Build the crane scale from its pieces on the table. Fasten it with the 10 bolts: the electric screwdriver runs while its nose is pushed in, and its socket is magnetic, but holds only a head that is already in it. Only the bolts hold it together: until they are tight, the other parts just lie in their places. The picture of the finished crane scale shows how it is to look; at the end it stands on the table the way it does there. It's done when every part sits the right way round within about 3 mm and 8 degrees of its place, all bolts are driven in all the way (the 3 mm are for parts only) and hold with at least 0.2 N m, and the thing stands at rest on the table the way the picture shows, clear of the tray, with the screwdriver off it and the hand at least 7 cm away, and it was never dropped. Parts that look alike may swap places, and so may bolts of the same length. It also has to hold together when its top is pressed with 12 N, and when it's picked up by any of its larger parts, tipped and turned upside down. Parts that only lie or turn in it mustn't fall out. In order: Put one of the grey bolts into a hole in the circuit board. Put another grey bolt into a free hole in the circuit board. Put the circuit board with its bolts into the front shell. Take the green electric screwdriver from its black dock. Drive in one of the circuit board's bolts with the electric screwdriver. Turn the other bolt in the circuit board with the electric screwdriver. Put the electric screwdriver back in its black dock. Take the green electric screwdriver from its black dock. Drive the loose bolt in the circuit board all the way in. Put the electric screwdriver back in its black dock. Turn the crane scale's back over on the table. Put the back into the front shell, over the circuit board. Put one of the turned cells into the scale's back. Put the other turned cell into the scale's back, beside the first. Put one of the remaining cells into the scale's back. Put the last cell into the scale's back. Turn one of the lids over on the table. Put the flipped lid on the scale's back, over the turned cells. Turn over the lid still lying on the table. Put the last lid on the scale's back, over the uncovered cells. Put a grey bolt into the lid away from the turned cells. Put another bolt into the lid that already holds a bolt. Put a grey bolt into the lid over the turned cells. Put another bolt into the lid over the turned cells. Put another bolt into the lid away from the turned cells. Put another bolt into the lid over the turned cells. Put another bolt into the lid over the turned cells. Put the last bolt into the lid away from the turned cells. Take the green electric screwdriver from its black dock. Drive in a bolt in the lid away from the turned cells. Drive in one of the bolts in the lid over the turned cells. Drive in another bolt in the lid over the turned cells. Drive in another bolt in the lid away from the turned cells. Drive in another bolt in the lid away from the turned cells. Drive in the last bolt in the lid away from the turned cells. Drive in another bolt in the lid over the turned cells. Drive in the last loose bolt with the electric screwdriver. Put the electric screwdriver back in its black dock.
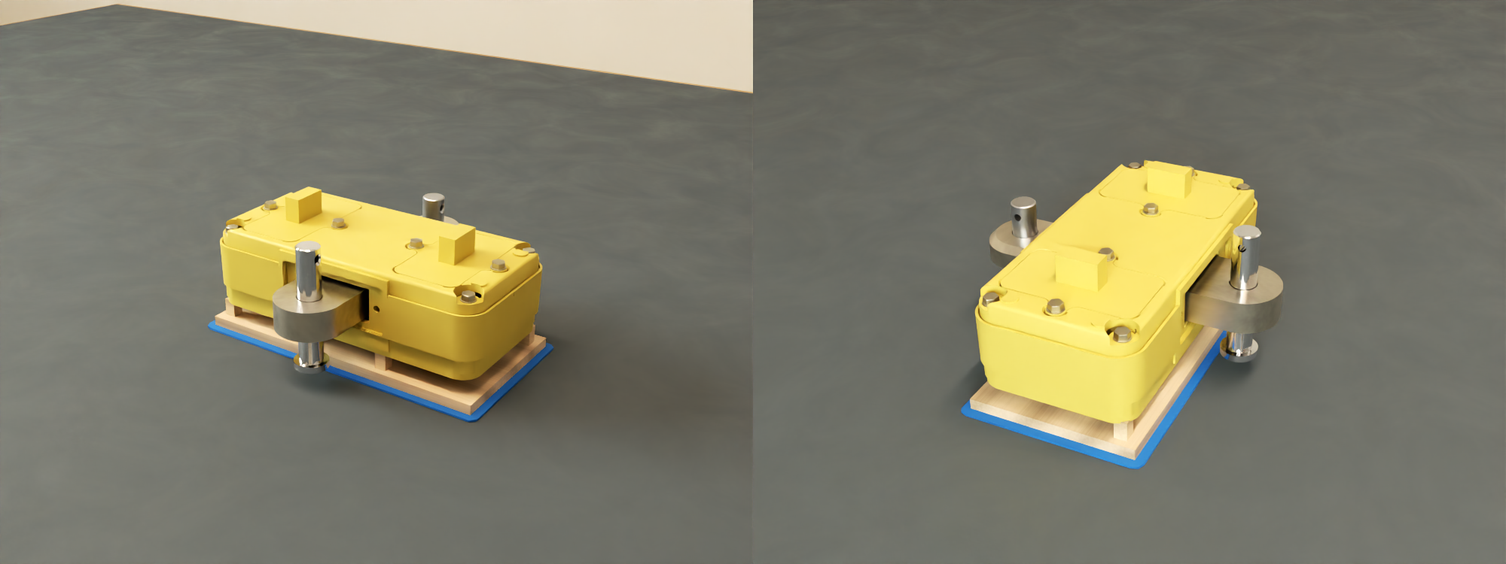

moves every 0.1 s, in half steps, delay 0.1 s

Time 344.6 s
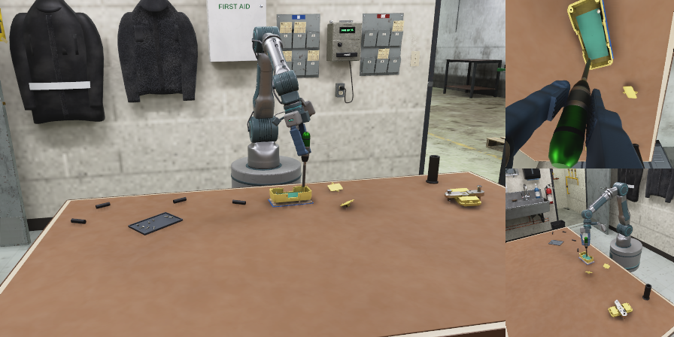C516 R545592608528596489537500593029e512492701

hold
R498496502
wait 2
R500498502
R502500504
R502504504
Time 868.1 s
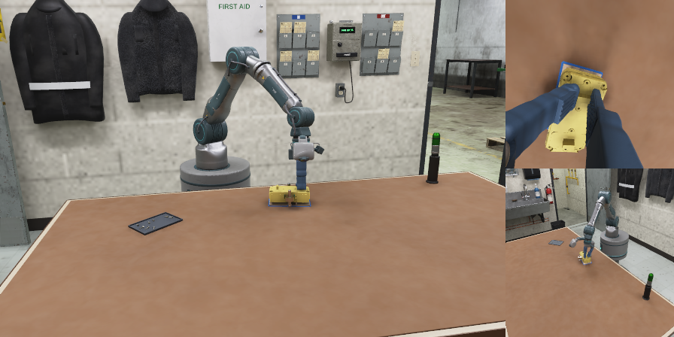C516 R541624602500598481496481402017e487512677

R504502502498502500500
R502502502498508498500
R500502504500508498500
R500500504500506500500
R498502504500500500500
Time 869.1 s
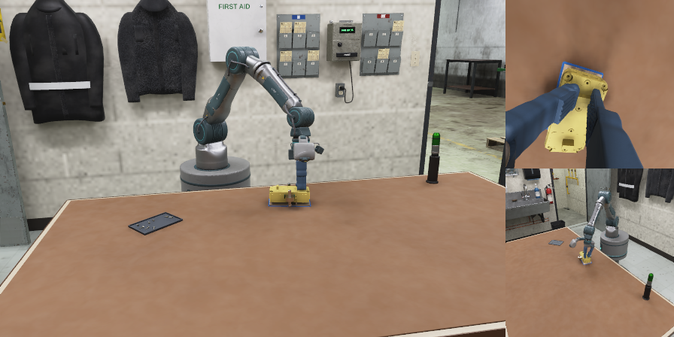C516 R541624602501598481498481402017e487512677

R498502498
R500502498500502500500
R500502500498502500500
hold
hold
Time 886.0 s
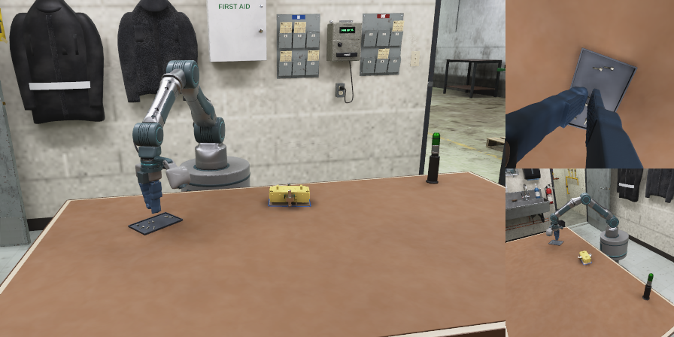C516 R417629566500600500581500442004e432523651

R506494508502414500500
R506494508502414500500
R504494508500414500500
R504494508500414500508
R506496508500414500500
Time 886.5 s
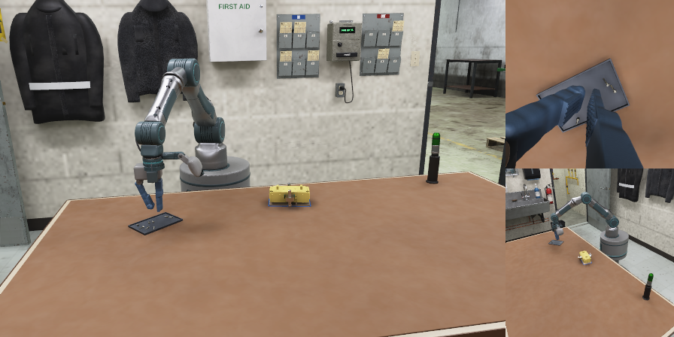C516 R418628568500600500599500517009e433521653

R508496508502414500500
R506494508502414500500
R504492506500414500500
R504494506500414500500
R506494508500414500500
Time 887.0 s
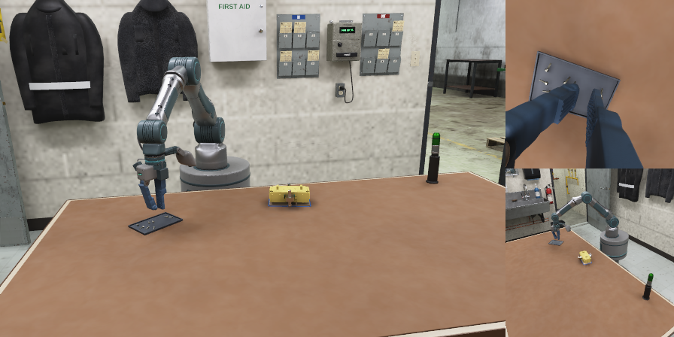C516 R419627570500600501557500582017e434520654

R506494508500414500500
R506494508500414500500
R504496508500418500500
R504496506500426500500
R504494504500442502500
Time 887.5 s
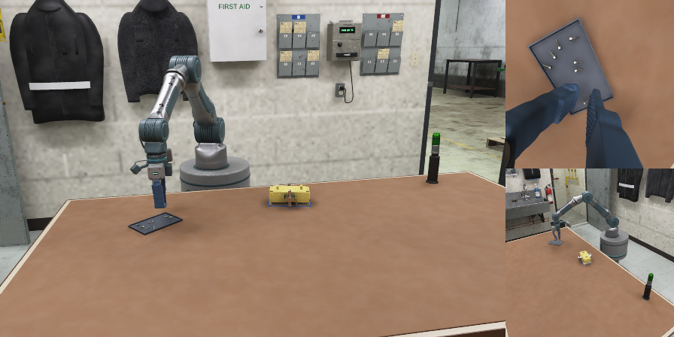C516 R420626571501600500483500599017e434519655

R504494504500460502500
R502496504500480500500
R500496502500494500500
hold
R500498502500500500500
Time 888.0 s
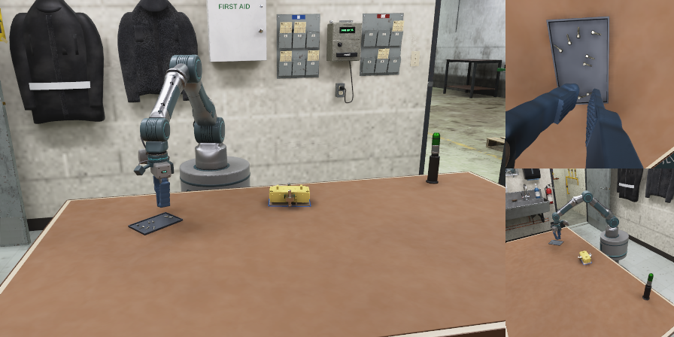C516 R421626571500600501453499588017e435518655

R500498502
hold
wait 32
R502498502500506500500
R502498502500514500500
R506502502500530500493
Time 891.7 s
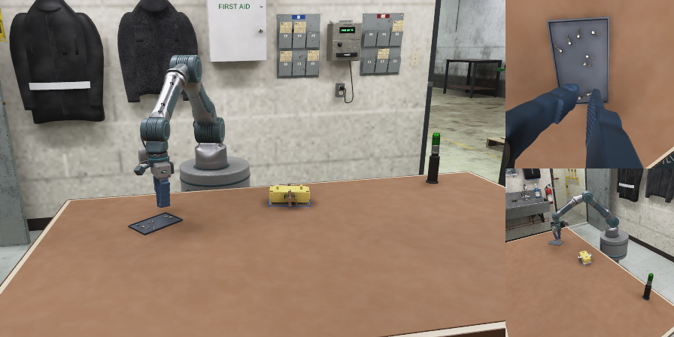C516 R421626571500600501454499589017e435518655

R510504503498550500500
R514506503498566500492
R516506503500574500500
R516508503500578500495
R516510503500582500500
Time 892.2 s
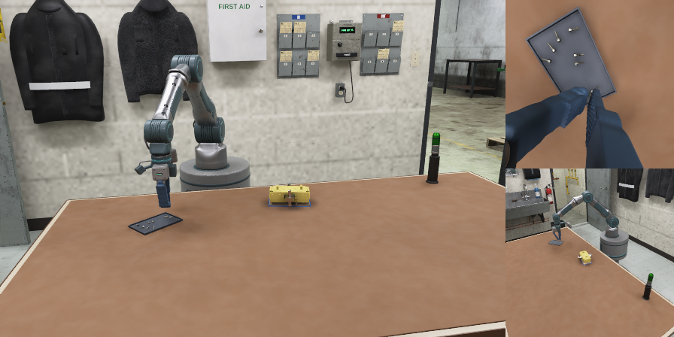C516 R424627571500600500499500600005e436518655

R516512505500578500500
R514516505500570500500
R510518503500554498500
R508522502498536498500
R504520502498518500500
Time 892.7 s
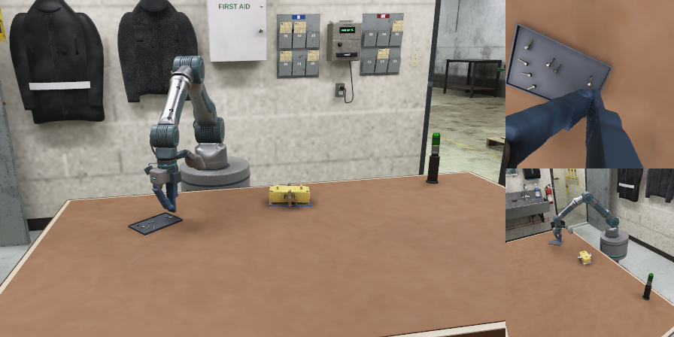C516 R428632572499600501560500580000e438519654

R502514504500506500500
R496504500
R492500494
R491496490
R489496487
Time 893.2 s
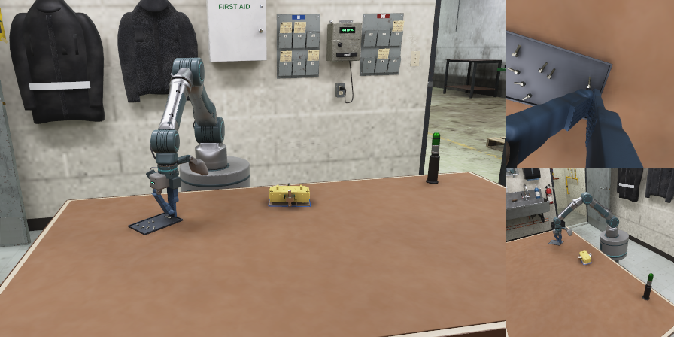C516 R428635571500600501567500575000e437521652

R485496485
R481498485
R481498485
R483498487
R489496489
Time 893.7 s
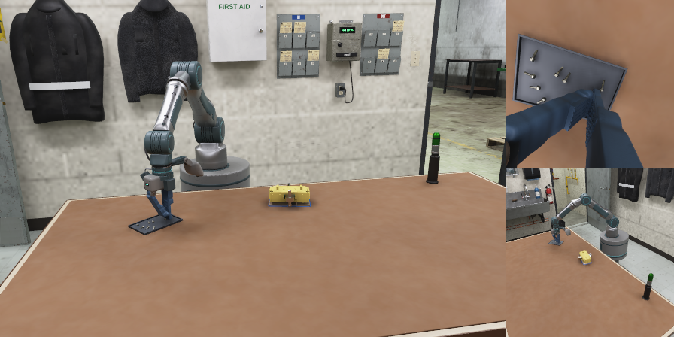C516 R424635568500600501567499575000e436524649

R492492494
R496488498
R500484502
R502484504
R502486504
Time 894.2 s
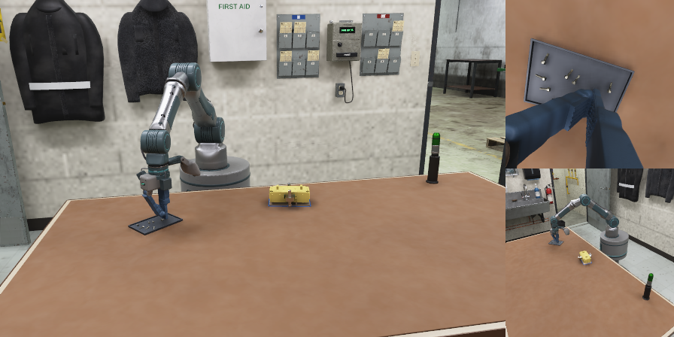C516 R422634565500600501567500575000e435525649

R500490504
R500492502
hold
hold
hold
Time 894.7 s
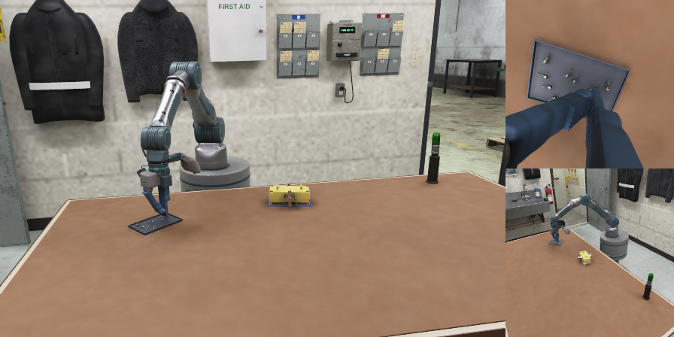C516 R422632565500600501567500575000e435524650

R500498502500500500514
R502494502500498500507
R508486502500492500513
R520474501498482500500
R536466502498468500515
R542468502500464500500
R536478500500470500500
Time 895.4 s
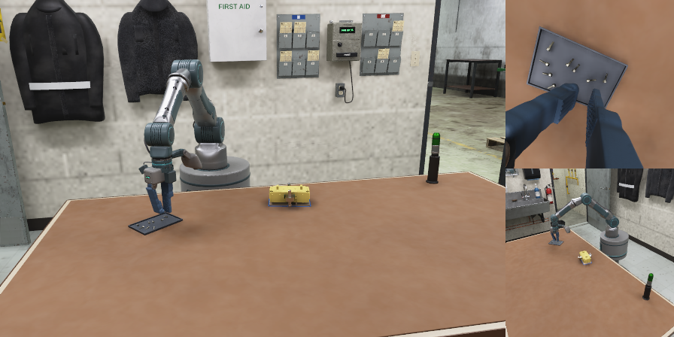C516 R426628565500600500556500583016e437522651

R522490501500482500500
R508496502
hold
hold
hold
hold
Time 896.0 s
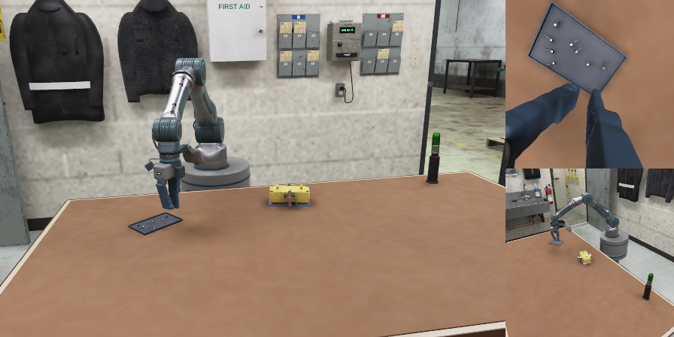C516 R432625565500600500543500590017e440521652

hold
hold
hold
hold
R500496502
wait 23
R496500504500496500495
R488506507500492500500
R474514509500488500483
R459520510500482500500
R455528510500480500500
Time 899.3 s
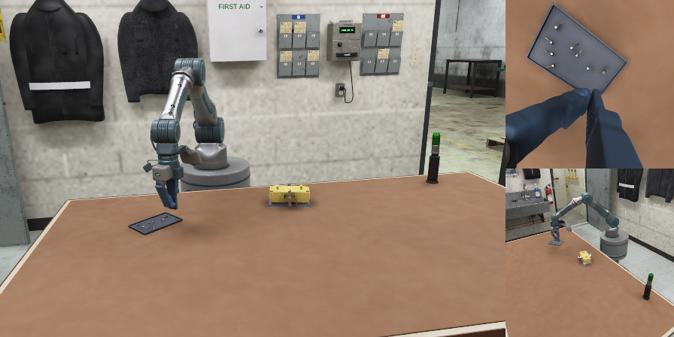C516 R429627566499600500539500592000e438521652

R462532508500482500500
R474530507500488500500
R488524503500494500500
R496514500
R498504498
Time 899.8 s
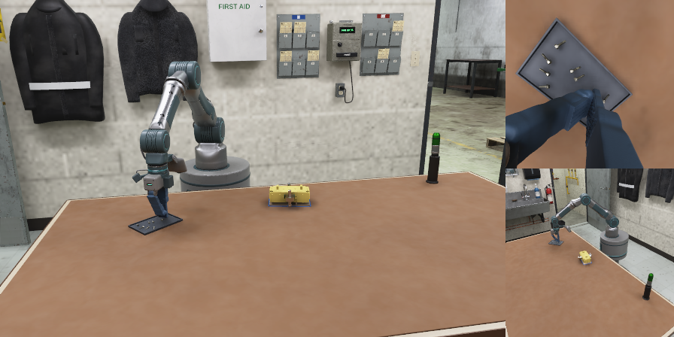C516 R421635567500600501526499597000e434524650

R496498494
R497498488
R495498484
R493498484
R493496488
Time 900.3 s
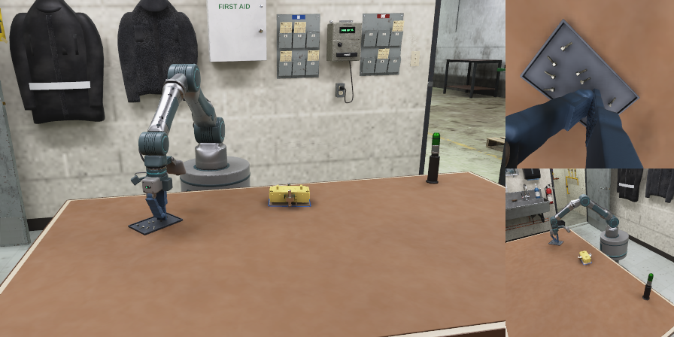C516 R420636565500600501526499597000e434526648

R496494494
R498488498
R500482502
R500482502
R502484504
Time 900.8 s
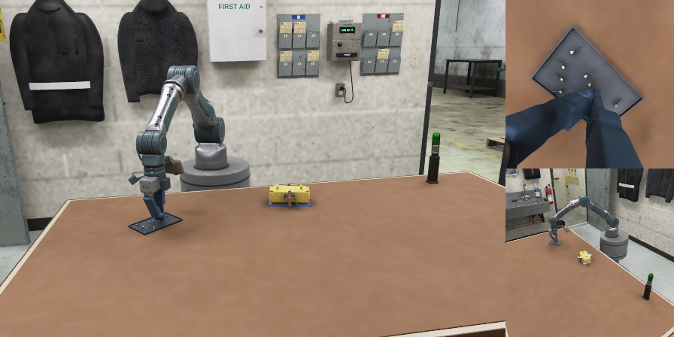C516 R419634562500600501526499597000e433527647

R500488502
hold
hold
hold
hold
R500498504500500500514
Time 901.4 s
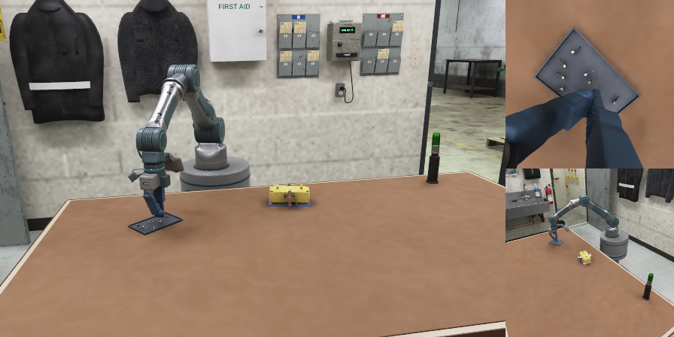C516 R419632562500600501526499597000e433527648

R506492504500500500507
R512484507500500500513
R526476509
R540470510500500500514
R544470510
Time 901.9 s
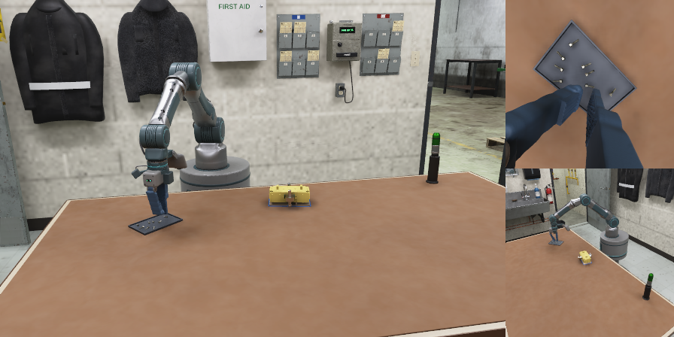C516 R423629564500600501526499596017e435525649

R536478508
R522490507
hold
hold
hold
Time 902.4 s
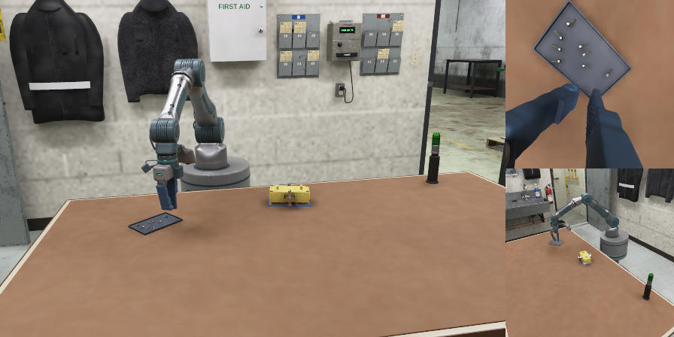C516 R430626565500600501526499597016e439522651

hold
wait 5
R494500502504500498500
R488506503510498497500
R478516505520498493500
R470526506530498492500
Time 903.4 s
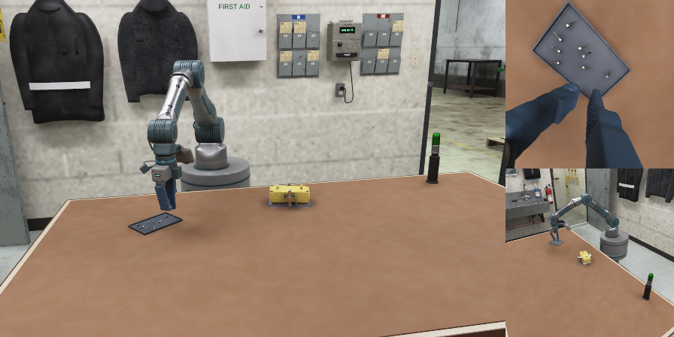C516 R429626565501600504526496597016e438524649

R470530504530498492500
R474530505526500493500
R484522505516500497500
R492516504
R496506502
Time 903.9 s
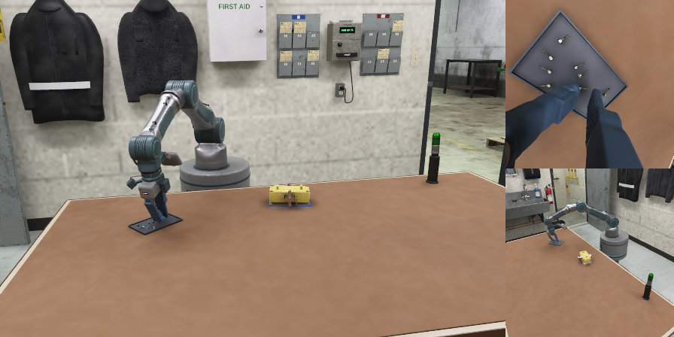C516 R422633565507596527524472593016e432541638

R498500502500500500500
hold
R500498502
hold
hold
R500500502
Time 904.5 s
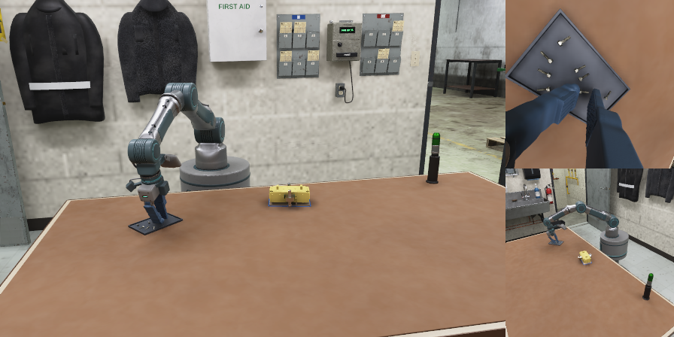C516 R422635565507596528524471593016e432542637

R500504502
R500506504
R498506504
R500504504
R500502504
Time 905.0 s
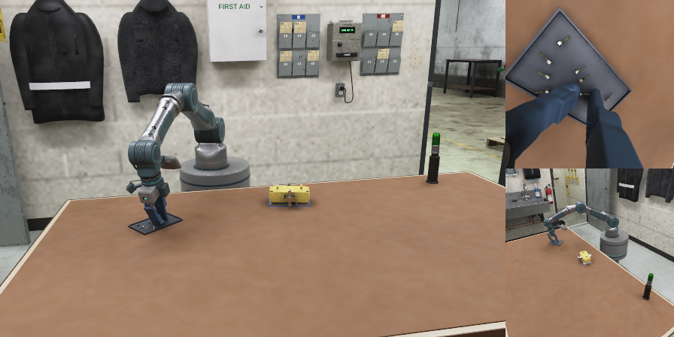C516 R422636566507596528524472593016e432543637

R500502504
R500502504
R500498502
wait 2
R500498504
hold
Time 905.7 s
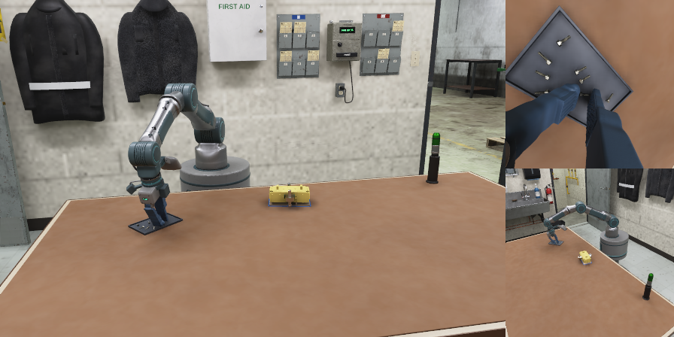C516 R422637566507596528524472593016e432543637

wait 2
R500498504500500500497
hold
R500498502502500498500
R500500502508500498507
R498500502510500497500
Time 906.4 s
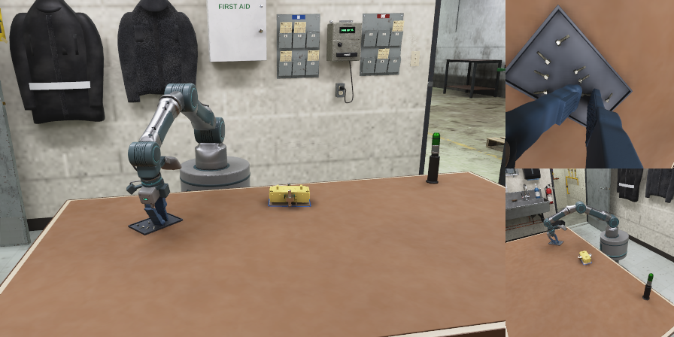C516 R422637566507595529523470593013e432543637

R498502502512500497500
R498502502508500498500
R500502502504500498500
hold
hold
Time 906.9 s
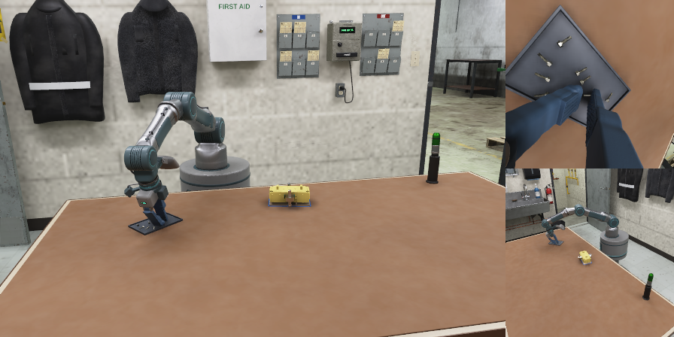C516 R421637566509593536523463590012e431550633

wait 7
R500504504
R500510504
R500514504
R498518504
R498520504
R498520504500500500503
R498520504500500500497
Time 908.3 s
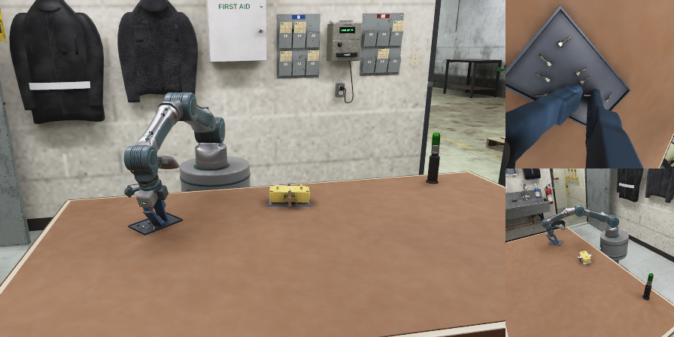C516 R421637566509593536523463590012e431551633

hold
hold
hold
hold
hold
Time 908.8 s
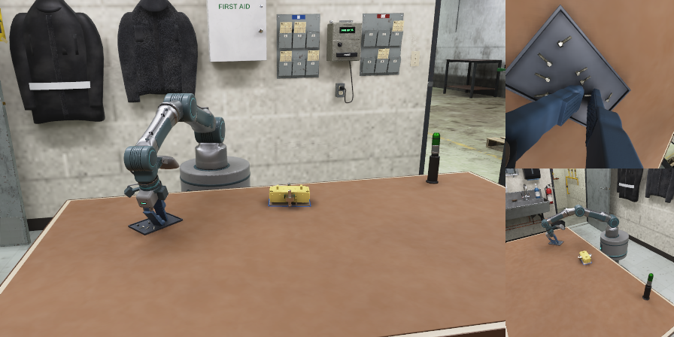C516 R421637566509593536523463590011e431552633

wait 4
R498520504488500503500
R500518502476500507500
R500516504470500508500
R500514504470500506500
R500514504470500506500
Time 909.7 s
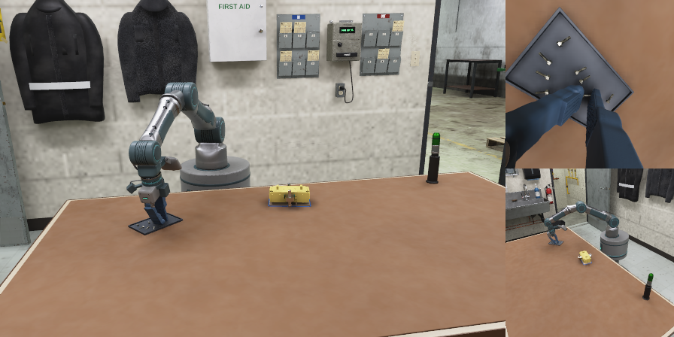C516 R421637566506597523524476594011e432540638

R500514504470500508500
R500514504470500508500
R500514504472500507500
R500514504472500507500
R500514504474500507495
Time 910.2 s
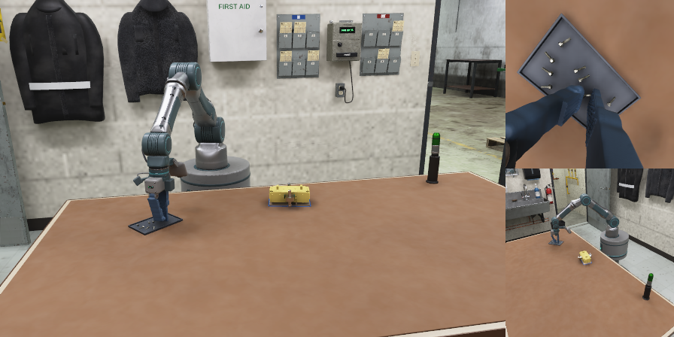C516 R421637566499600494525506597010e435524650

R500514506482500505495
R500514506494500502495
R500516504
hold
R500498502500500500500
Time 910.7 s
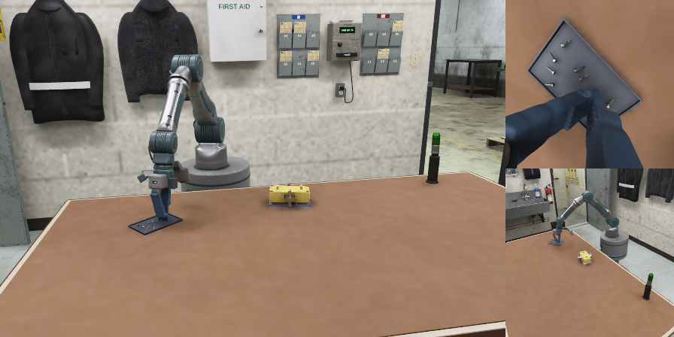C516 R421637566495598481524520595000e436518655

hold
R500498502
hold
hold
hold
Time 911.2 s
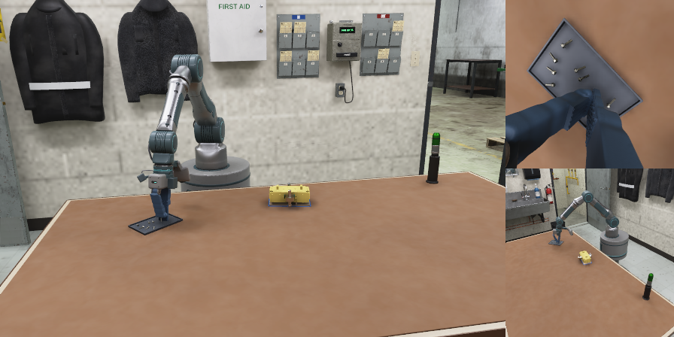C516 R421636566495598481525520595000e436518655

R500500502498500500500
R500504502492500502500
R500506502490498503500
R502508502492498502500
R502508502498500500500
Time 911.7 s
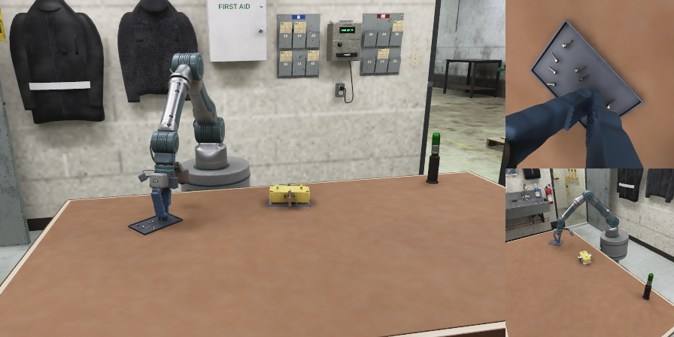C516 R421636566493597475523525594000e436517657

hold
hold
hold
R500506502
R500504502
R502502502
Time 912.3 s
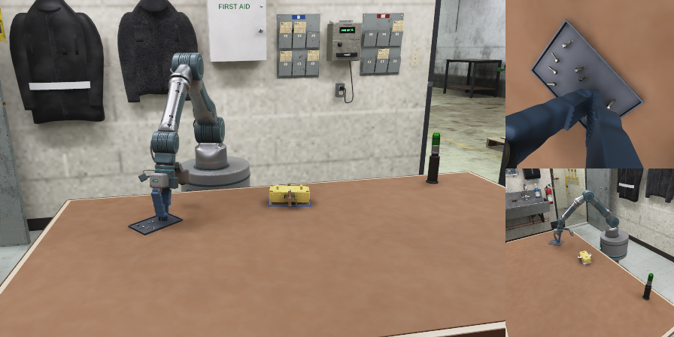C516 R421637566493597475524526594000e436516657

R502500502
R502498504
hold
R502498504502500500500
R502496504504500498500
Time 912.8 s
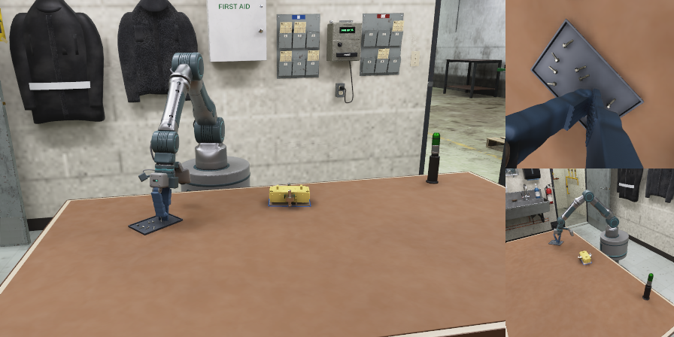C516 R421636566493597475524525594000e436516657

R500496504504500498500
hold
R500496504502500500500
R500496506
R500496506
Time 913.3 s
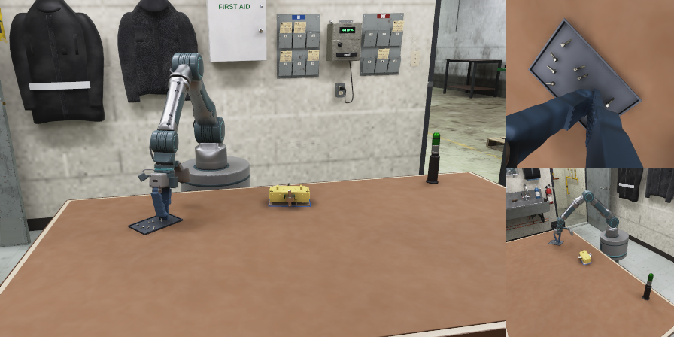C516 R422636566494597478524522594000e436516657

R500494504502500498500
R502490504504500498500
R502488502508500498500
R502484502512500497509
R500480502518500495500
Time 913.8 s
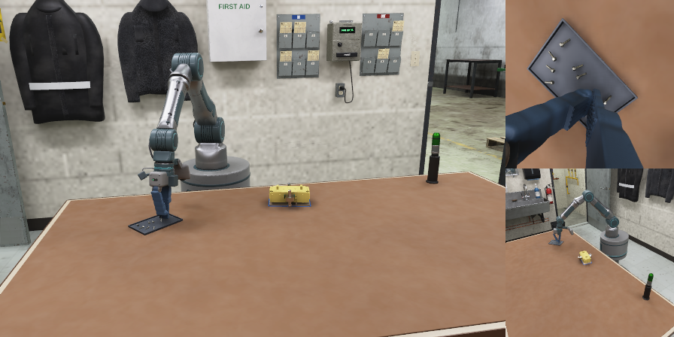C516 R422635567495598482524519595000e436517657

R496478504522500497500
R492484504522498507500
R486492505525496519508
R478492507536494540500
R472490507543494558500
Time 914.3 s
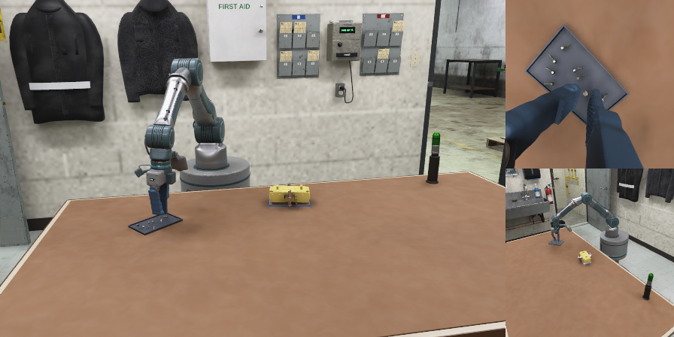C516 R420631567491600501523501597015e437522651

R478490503542494576500
R486490503534496586500
R494490504521496591500
R498490504509494593500
R500492504500492584500
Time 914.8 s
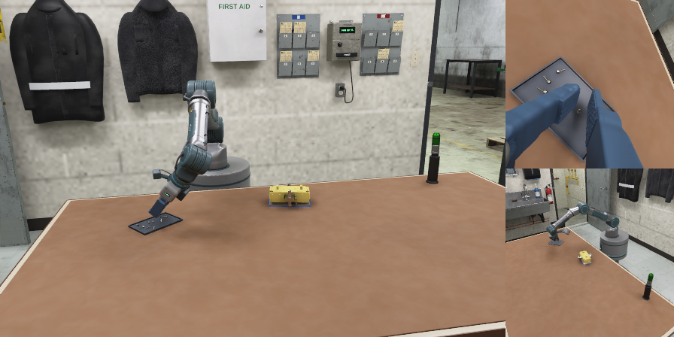C516 R415628568434569528525485596016e452543636

R502498504495492568500
R500502504496494542500
R500504504499496520500
R500500504
R500500504500500502500
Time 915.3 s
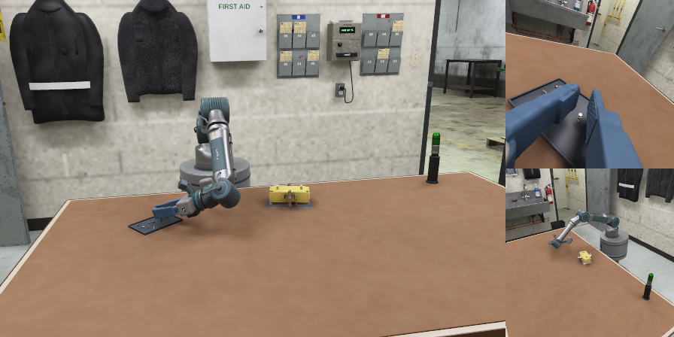C516 R416628568407530523524500597016e463556631

hold
hold
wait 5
R500500502
R498502502
R498506502
